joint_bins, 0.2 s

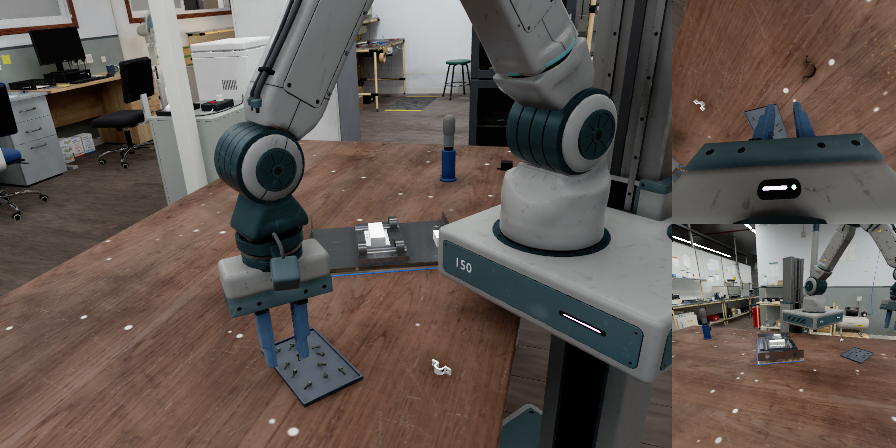R joints 6 29 4 117 -3 35 -78, 506 -18 137, 0 0 -100, 98 -21 0, 26. Torso joints 523. Base. Camera 693 425 497, -47 -79 -40, -84 54 -7

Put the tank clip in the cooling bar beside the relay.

119 127 130 129 124 126 132 61 128 138 128 123
